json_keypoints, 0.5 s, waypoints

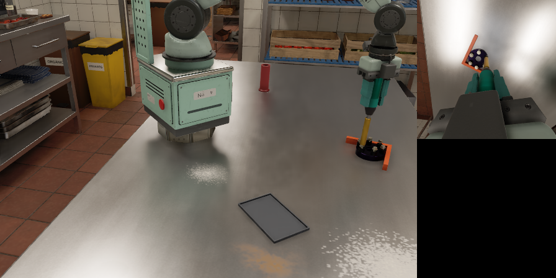R 353 -432 938, 0 0 -100, -95 32 0, 33. Camera -540 -1012 1318, 47 76 -46, 85 -53 0
{"arm": {"points": [352.6, -432.7, 1058.0, 378.1, -440.9, 938.1, 327.9, -424.0, 938.0]}}

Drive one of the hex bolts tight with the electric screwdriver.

{"arm": {"points": [354.6, -433.9, 1051.6, 375.8, -440.8, 931.7, 335.1, -427.1, 931.4]}}
